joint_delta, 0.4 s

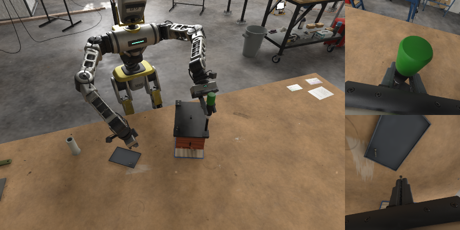R joints 83 31 -105 48 -62 73 101, 565 -230 82, -8 32 -95, -100 -2 8, 2. L joints 107 11 -113 51 -97 40 42, 742 76 333, 78 -14 -61, -17 -98 0, 29. Torso joints 403. Base. Camera 1238 -380 960, -62 34 -71, 48 88 0

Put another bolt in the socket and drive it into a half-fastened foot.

R483502545495524520322501 L494497500493503499495471 B500500500
